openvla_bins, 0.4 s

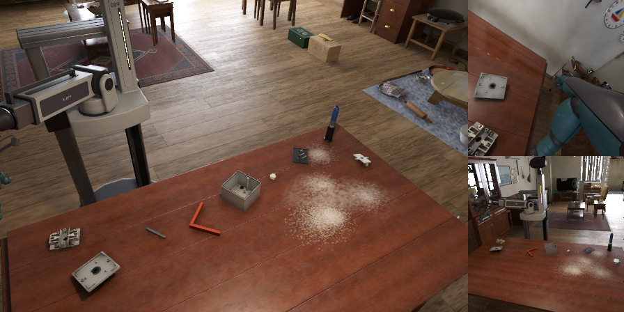R -714 141 1072, 1 74 67, 27 64 -72, 93, tips 15 -37 105, 21 131 99, 4 132 103, -13 133 100, -32 124 77. Base. Camera 1919, 3 -75 -66

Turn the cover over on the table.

175 176 153 127 175 155 255 128 128 128 128 128 128 128 128 128 128 128 128 128 128 128 128 128 128
